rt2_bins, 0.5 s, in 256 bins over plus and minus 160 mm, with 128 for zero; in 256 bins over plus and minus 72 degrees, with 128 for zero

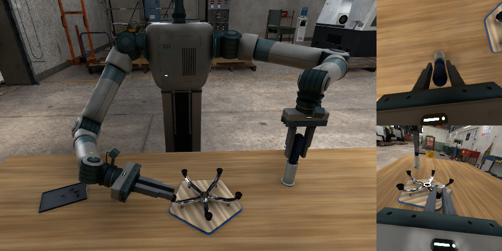R 652 -33 78, 17 96 -23, 98 -17 0, 15. L 534 404 133, 0 0 -100, 0 -100 0, 43. Camera 1173 22 586, -89 1 -46, 2 100 -1

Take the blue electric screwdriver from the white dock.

0 128 128 128 128 128 128 224 129 128 134 129 128 128 225
